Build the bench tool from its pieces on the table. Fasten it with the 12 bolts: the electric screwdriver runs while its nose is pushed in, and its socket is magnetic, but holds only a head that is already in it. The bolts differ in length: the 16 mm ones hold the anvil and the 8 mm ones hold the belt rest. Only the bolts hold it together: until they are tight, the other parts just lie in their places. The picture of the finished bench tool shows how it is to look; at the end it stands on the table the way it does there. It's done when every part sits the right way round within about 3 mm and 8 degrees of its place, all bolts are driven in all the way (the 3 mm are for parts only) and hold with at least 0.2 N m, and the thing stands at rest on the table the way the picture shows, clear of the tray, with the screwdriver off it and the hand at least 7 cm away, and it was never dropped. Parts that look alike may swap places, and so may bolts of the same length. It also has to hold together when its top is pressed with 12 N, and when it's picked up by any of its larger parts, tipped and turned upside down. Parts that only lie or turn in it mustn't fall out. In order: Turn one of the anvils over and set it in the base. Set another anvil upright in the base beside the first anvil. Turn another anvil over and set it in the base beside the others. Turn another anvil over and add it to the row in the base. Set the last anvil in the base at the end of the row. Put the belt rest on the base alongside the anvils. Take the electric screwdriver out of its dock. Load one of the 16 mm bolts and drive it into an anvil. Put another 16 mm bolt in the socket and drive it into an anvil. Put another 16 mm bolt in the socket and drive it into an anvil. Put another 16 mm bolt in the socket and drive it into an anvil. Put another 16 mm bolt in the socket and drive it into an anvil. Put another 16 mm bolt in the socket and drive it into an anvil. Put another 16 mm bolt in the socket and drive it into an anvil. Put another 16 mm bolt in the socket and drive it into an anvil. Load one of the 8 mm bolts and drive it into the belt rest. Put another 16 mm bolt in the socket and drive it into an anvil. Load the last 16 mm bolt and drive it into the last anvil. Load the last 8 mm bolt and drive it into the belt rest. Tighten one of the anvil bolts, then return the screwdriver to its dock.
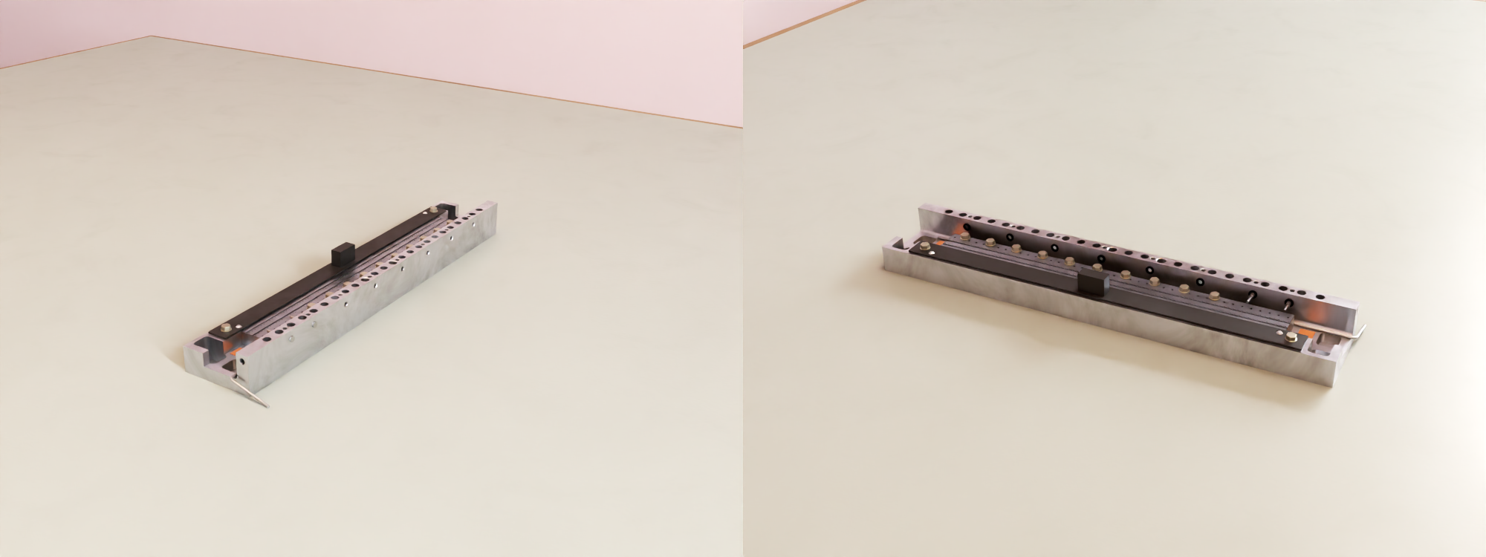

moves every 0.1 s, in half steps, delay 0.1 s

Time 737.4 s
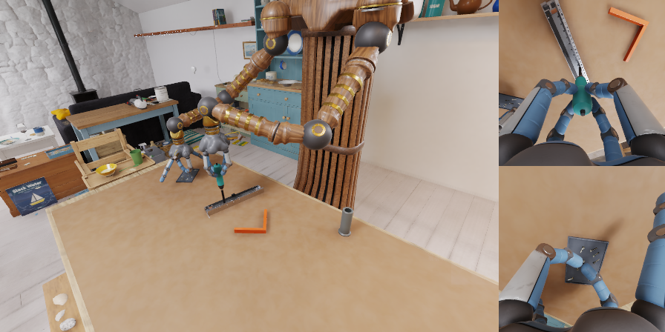C529 R398667548500600500429500570004t500488663i646500658m500512663r354500657e460587632 L458629478501600499582499443027t500521677i522497677m494475677r473502679e555582451

Lt501470480
Lt501470480i466504477
Lt501470480
Lt501470480
Lt501470480
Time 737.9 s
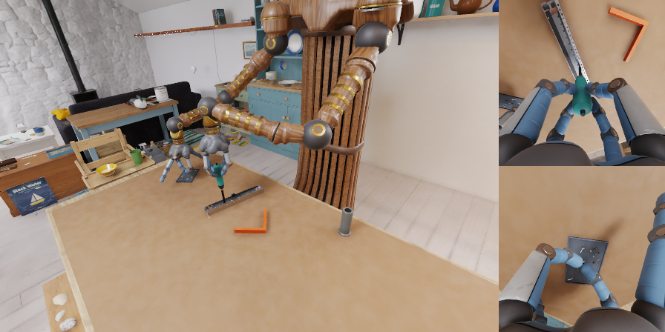C529 R398667548500600500429500570004t500488663i646500658m500512663r354500657e460587632 L458629478501600499582499443027t500521677i522497677m495475677r474501679e555582451

Lt501470479
Lt501470479r544497469
Lt501470479m504544467
Lt501470479
Lt501470479
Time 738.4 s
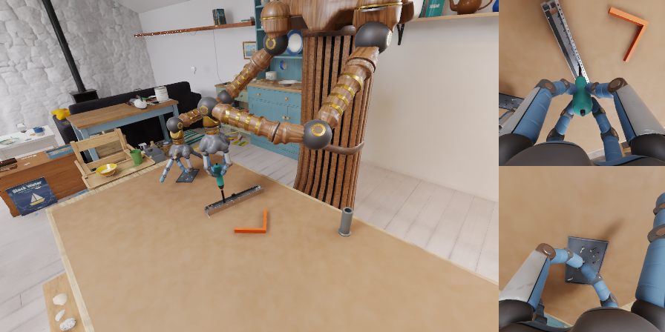C529 R398667548500600500429500570004t500488663i646500658m500512663r354500657e460587632 L458629478501600499582499443027t500521677i522497677m494475677r473502679e555582451

Lt501470480
Lt501470480
Lt501470480
Lt501470480
Lt501470480
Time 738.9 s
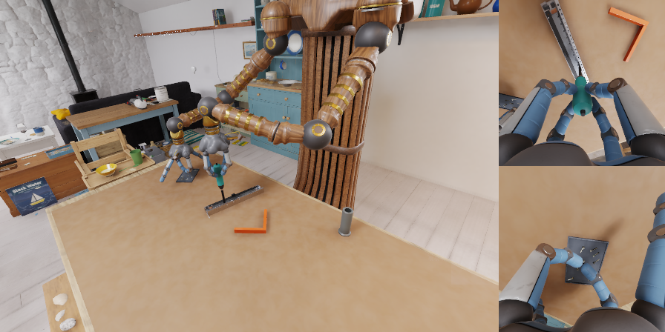C529 R398667548500600500429500570004t500488663i646500658m500512663r354500657e460587632 L458629478501600499582499443027t500521677i522497677m494475677r474502679e555582451

Lt501470480
Lt501470480m506544467r544496469
Lt501470479
Lt501470479
Lt501470479
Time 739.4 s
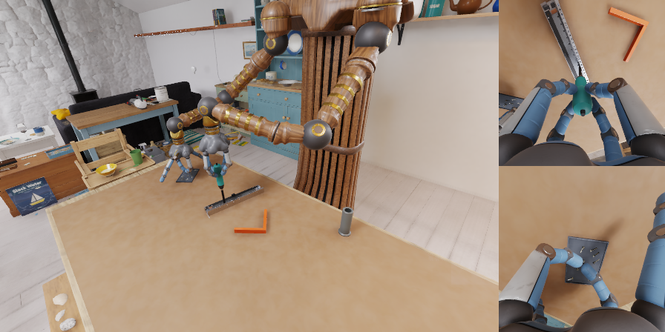C529 R398667548500600500429500570004t500488663i646500658m500512663r354500657e460587632 L458629478501600499582499443027t500521677i522497677m494475677r474502679e555582451

Lt501470479
Lt501470479
Lt501470479
Lt501470479i466505477
Lt501470479
